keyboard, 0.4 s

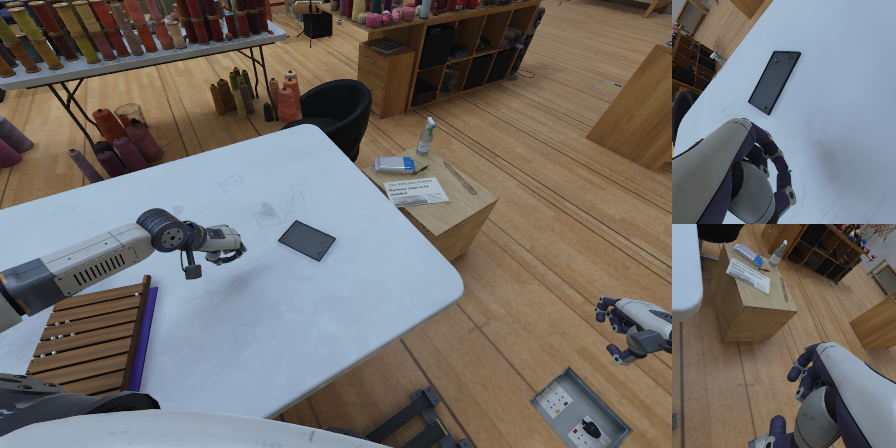R 516 554 191, 0 100 0, 21 0 98, 26, tips 16 18 107, 16 76 107, 6 44 75, -10 40 66, -21 39 59. L -283 633 416, -18 98 8, -81 -10 -58, 0, tips 18 -41 106, 19 -53 107, 7 -45 63, -10 -43 56, -22 -41 51. Base. Head 12 49. Camera 683, 0 76 65, 100 0 0

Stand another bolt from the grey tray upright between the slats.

R> x1 L> a71 r2 s43 i3 q16 j3
